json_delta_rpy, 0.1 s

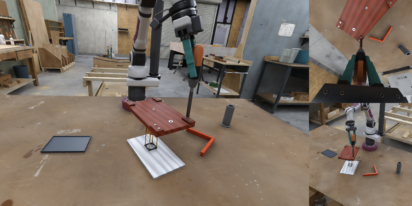R 481 131 323, 20 29 -94, -82 58 0, 29. Camera 910 -54 407, -91 16 -38, 15 99 7

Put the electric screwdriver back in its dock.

{"arm": {"position": {"x": 0.1, "y": 0.1, "z": 1.4}, "grip": 0.00}}
